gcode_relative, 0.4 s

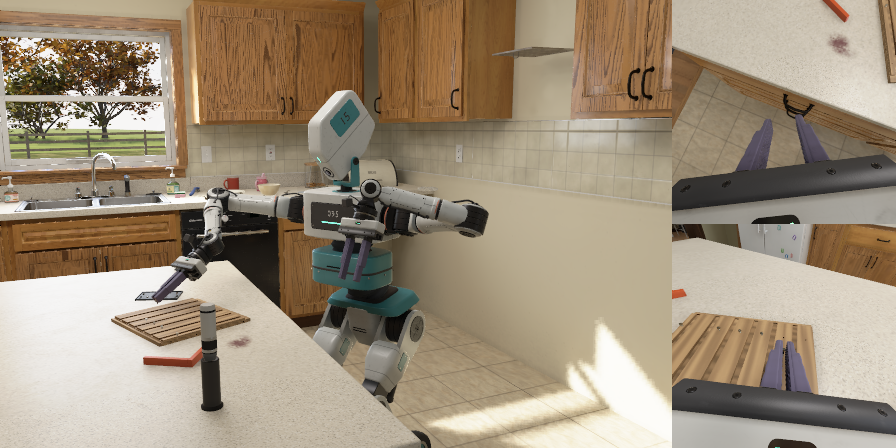R 650 -318 65, 84 -8 -53, -13 -99 -5, 6. L 419 269 171, 42 0 -91, 0 -100 0, 40. Base. Camera 1758 1255 594, -78 -60 -16, -61 79 -1

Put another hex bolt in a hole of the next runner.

T1 G91 G1 X8.5 Y0.6 Z-12.7 A-2.6 B1.3 C0.0 S0.0
